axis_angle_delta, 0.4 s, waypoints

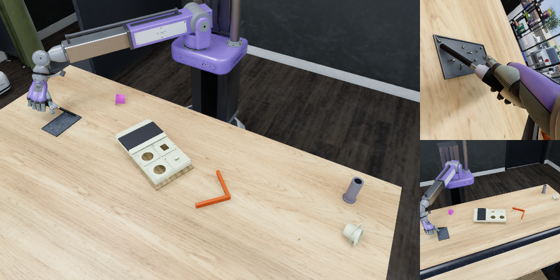R 753 -402 34, 8 -21 -97, 84 53 -4, 0, tips 65 96 79, 21 43 86, 5 35 81, -11 33 77, -28 38 72. Base. Camera 1426 809 1021, -62 -33 -71, -48 88 1

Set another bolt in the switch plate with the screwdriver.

position: 0.1 0.0 -0.3; rotation: 0.93 0.20 0.29 1.7; thumb: -0.1 0.0 0.0; index: 0.0 -0.1 -0.3; middle: 0.0 -0.1 -0.6; ring: 0.0 0.0 -0.4; little: 0.0 0.0 -0.2
base: 0.0 0.0 0.0
